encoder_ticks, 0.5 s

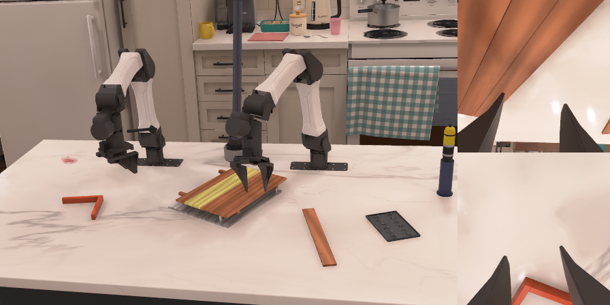R joints -3 6 104 70 90 37, 326 -290 856, 1 0 -100, 65 76 1, 50. L joints 31 11 105 40 106 20, 402 133 835, 48 3 -88, 11 99 9, 56. Camera 2036 417 1634, -90 -20 -38, -19 98 -6
2008,2114,3232,2840,3072,2467,50,2399,2173,3238,2505,3252,2276,56

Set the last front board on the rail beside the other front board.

2008,2114,3232,2840,3072,2467,50,2206,2184,3274,2424,3199,2238,56
